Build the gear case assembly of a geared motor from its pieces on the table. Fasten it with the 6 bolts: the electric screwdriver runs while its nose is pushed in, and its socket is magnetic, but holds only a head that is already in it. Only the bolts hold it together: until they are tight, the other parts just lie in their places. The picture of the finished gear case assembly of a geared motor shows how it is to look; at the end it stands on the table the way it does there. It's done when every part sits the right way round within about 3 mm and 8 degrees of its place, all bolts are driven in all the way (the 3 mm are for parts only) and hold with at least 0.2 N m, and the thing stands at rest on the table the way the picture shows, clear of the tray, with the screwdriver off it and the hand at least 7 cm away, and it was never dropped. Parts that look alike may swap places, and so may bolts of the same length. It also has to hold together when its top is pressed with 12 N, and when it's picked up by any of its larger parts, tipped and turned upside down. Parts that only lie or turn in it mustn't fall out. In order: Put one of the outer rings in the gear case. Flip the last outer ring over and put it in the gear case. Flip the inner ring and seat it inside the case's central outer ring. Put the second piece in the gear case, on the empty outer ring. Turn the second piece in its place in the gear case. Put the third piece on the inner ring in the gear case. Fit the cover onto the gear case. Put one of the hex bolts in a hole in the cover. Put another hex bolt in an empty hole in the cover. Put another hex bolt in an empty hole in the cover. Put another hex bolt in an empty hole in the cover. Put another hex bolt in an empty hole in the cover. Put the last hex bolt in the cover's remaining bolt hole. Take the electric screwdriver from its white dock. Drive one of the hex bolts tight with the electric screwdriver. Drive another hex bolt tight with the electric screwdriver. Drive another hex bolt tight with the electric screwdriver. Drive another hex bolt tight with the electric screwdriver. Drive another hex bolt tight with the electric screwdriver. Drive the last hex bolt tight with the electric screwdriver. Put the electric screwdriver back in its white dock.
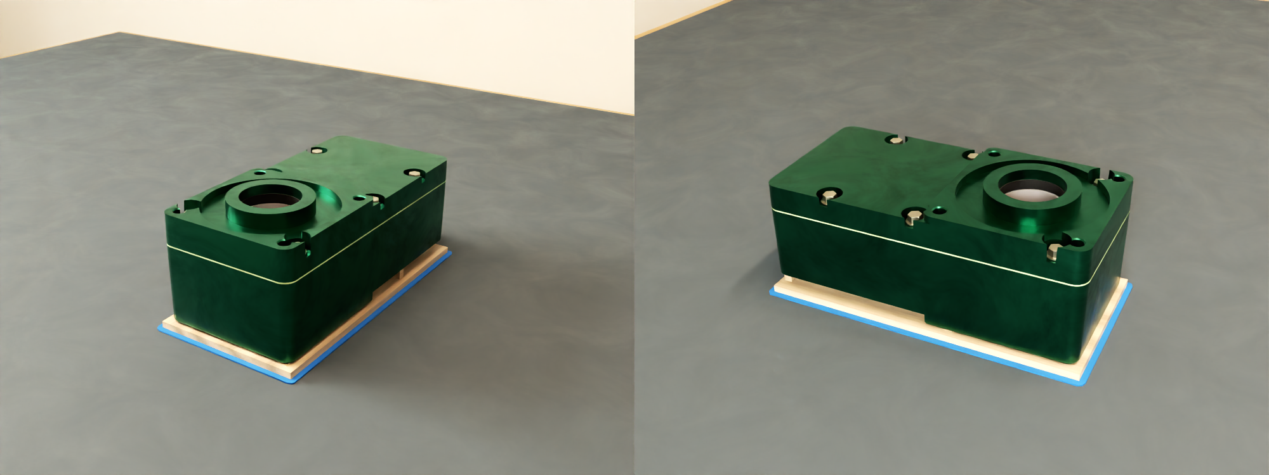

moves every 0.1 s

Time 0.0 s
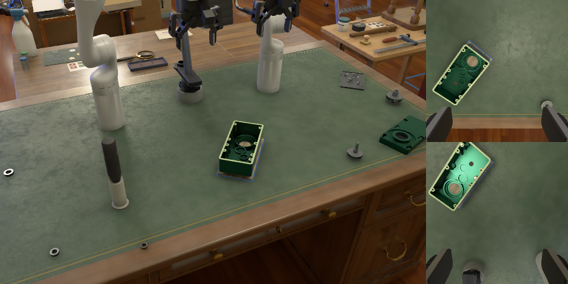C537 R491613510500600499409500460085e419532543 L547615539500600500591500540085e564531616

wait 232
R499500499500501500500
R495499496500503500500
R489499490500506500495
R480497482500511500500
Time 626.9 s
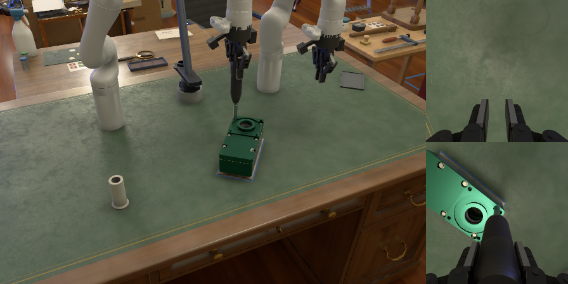C537 R520643532499600500459500591035e446540536 L590656547500600499475501597017e581534614

hold
hold
R499505501
hold
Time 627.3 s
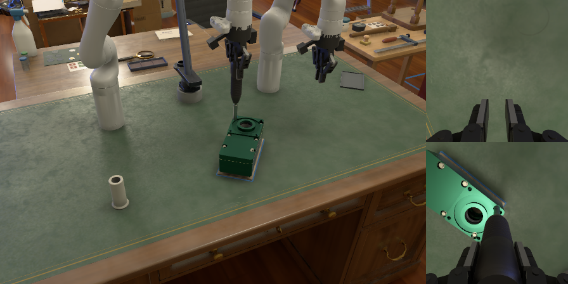C537 R520643532499600500460500592035e446540536 L590656548500600499475501597017e581534614

hold
hold
hold
hold
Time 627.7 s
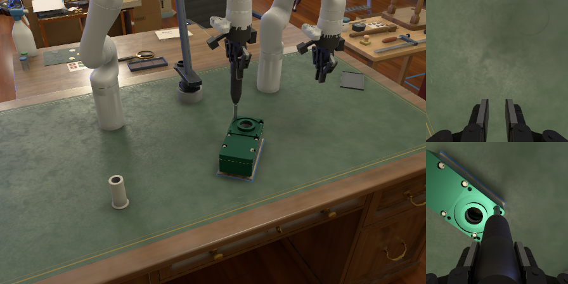C537 R520643532499600499460500592035e445539536 L590656547500600499475501597017e581534614

hold
hold
R500503500
R500498499
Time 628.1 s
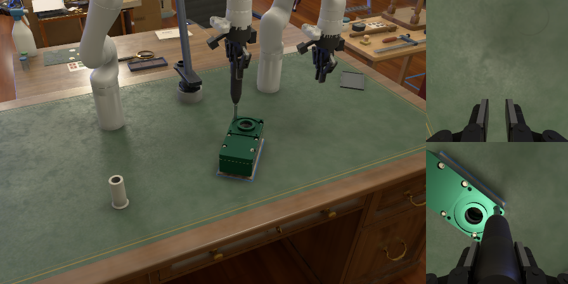C537 R520643532499600499460500592035e445539536 L590656547500600499475501597017e581534614

R500490497
R502479491
R504470481
R509476465
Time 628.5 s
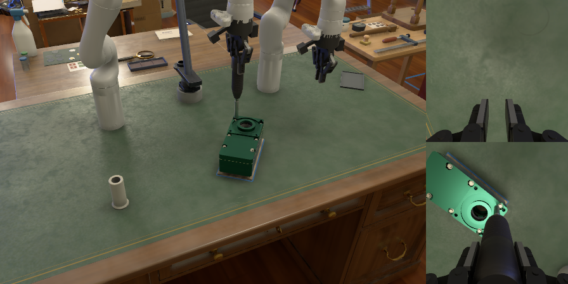C537 R521635528499600500460500591035e445539536 L590656547500600499475501597017e581534614

R511490453
R512495447
R511495448
R510495449
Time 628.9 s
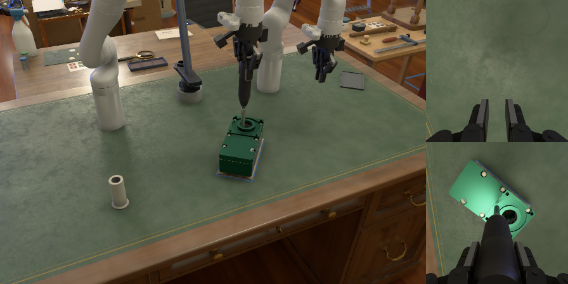C537 R526632508499600500460499591035e451544527 L590656548500600499475501597017e581534614

R510496451
R509496459
R508498471
R505502486
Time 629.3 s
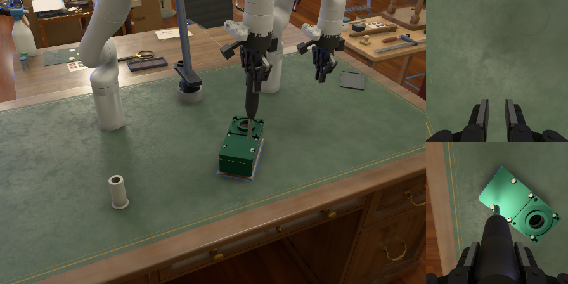C537 R529631490499600500460499592035e457550518 L590656547500600499475501597017e581534614

R502504495
R500503500
hold
hold
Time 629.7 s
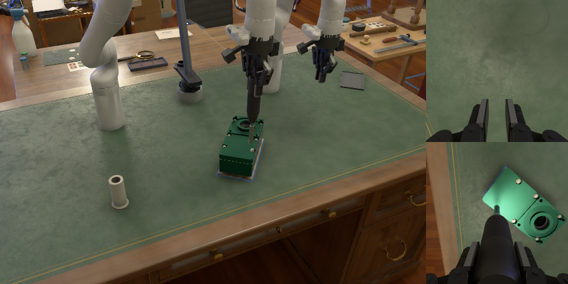C537 R530633489499600500460500592035e457551517 L590656547500600499475501597017e581534614

hold
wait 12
R501500500
R503505501
R504510502
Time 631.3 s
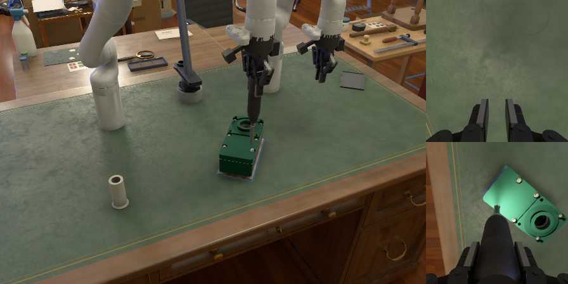C537 R530634489499600500460500592035e457551517 L590656547500600499475501597017e581534614

R503513502
R501511500
R500508499
R500504500
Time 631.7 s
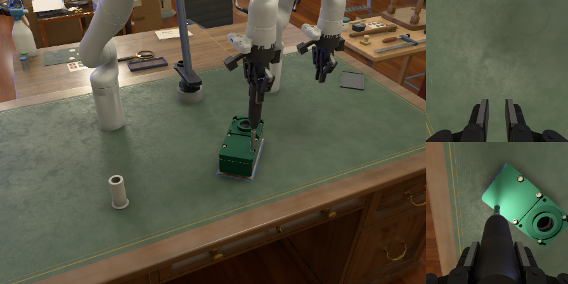C537 R531639490499600500460500592035e458552517 L590656547500600499475501597017e581534614

R500502500
R500502501
R500503501
R501504501
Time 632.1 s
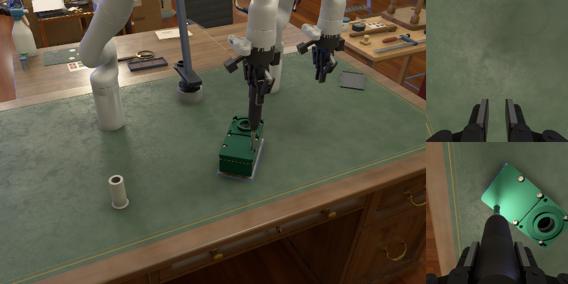C537 R531640490499600500460500592035e458552517 L590656547500600499475501597017e581534614

R501501500
R501503501
R500504501
R500505500
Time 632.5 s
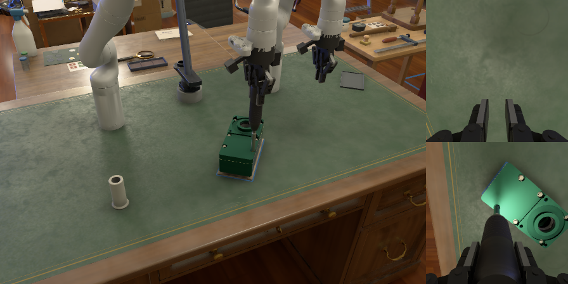C537 R532641490499600499460500592035e459552517 L590656547500600499475501597017e581534614

R500506500
R500507500
hold
hold
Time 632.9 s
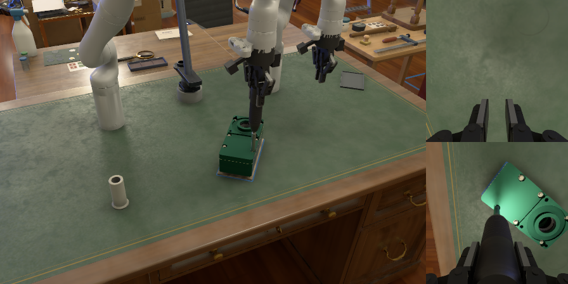C537 R532641490499600500460500592035e459552517 L590656548500600499475501597017e581534614

hold
hold
hold
R500506500
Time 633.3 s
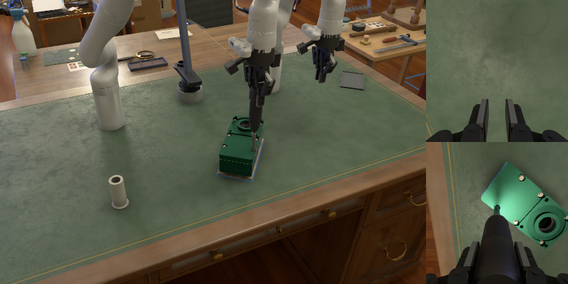C537 R532641490499600500460500592035e459552517 L590656548500600499475501597017e581534614

hold
hold
R500505501
hold
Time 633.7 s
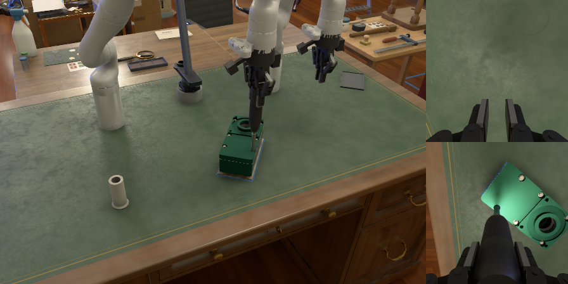C537 R532642490499600500460500592035e459552517 L590656547500600499475501597017e581534614

hold
R499505500
hold
hold
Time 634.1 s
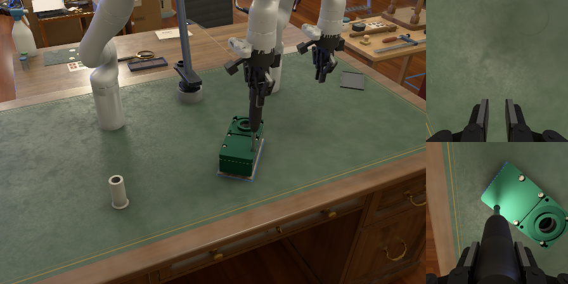C537 R532642490499600500460500592035e459552517 L590656548500600499475501597017e581534614

R500505500
R500506500
hold
hold
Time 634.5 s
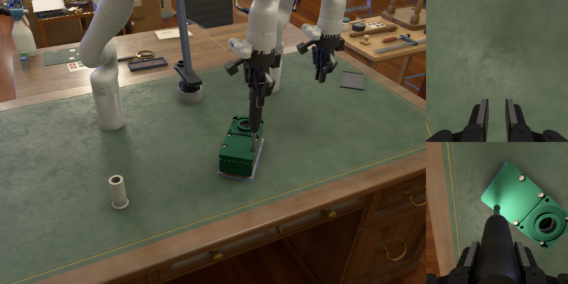C537 R532642490499600500460500592035e459552517 L590656547500600499475501597017e581534614

hold
R500506500
hold
hold
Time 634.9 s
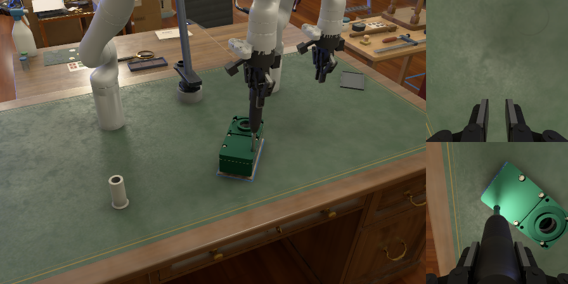C537 R532642490499600500460500592035e459552517 L590656547500600499475501597017e581534614

R499505501
hold
hold
R500505500
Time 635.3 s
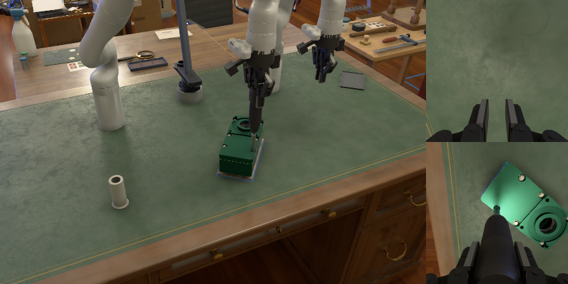C537 R532642490499600499460500592035e459552517 L590656547500600499475501597017e581534614

R500506500
hold
hold
hold
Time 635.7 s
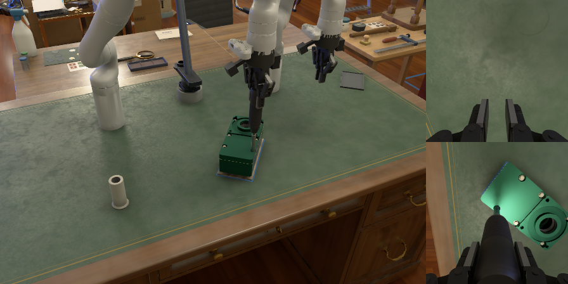C537 R532643490499600500460500592035e459552517 L590656547500600499475501597017e581534614

hold
hold
hold
hold
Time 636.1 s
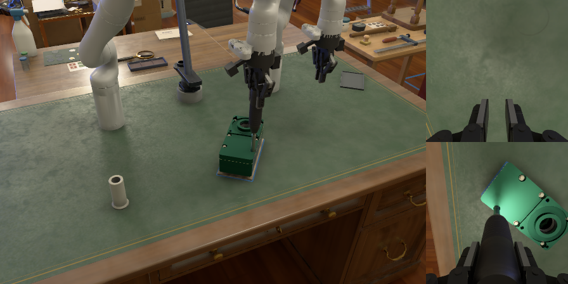C537 R532643490499600500460500592035e459552517 L590656547500600499475501597017e581534614

hold
hold
hold
R500505500500500500500
